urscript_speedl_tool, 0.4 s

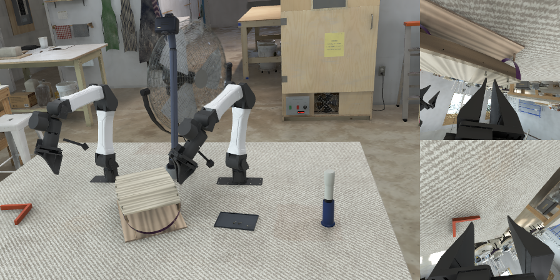R -654 666 1452, -22 85 -47, 43 -35 -83, 69. L -167 707 1378, -62 71 -33, 50 3 -86, 14. Camera 852, -3 37 93, 100 8 0

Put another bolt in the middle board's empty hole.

speedl(in_tool([0.000, 0.000, 0.000, 0.00, 0.00, 0.00]), a=5) # right
rq_move(21) # right
speedl(in_tool([0.089, 0.178, 0.012, -0.30, 0.64, -0.34]), a=5) # left
rq_move(207) # left
